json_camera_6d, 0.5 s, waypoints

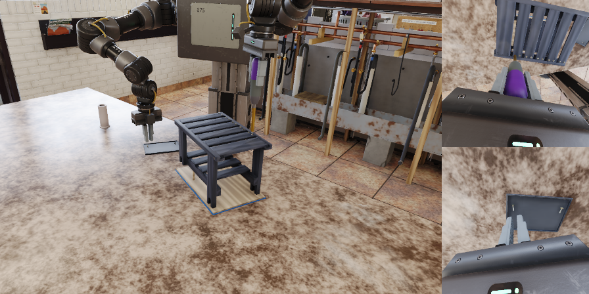R -294 -36 1353, -1 90 44, 83 -23 51, 9. L 103 -196 969, -7 90 43, -41 -41 81, 33. Base. Camera 624, 3 -90 -44
{"right": {"position": [-0.294, -0.036, 1.353], "rotation": [-0.563, -0.367, 0.741, 0.827, -0.234, 0.512], "gripper": 0.009}, "left": {"position": [0.103, -0.196, 0.969], "rotation": [-0.907, 0.123, -0.402, -0.415, -0.414, 0.810], "gripper": 0.033}, "base": [0.000, 0.000, 0.000]}

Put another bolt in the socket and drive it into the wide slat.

{"right": {"position": [-0.295, -0.029, 1.356], "rotation": [-0.518, -0.393, 0.760, 0.855, -0.205, 0.477], "gripper": 0.009}, "left": {"position": [0.103, -0.193, 0.972], "rotation": [-0.907, 0.123, -0.402, -0.415, -0.416, 0.809], "gripper": 0.000}, "base": [0.000, 0.000, 0.000]}
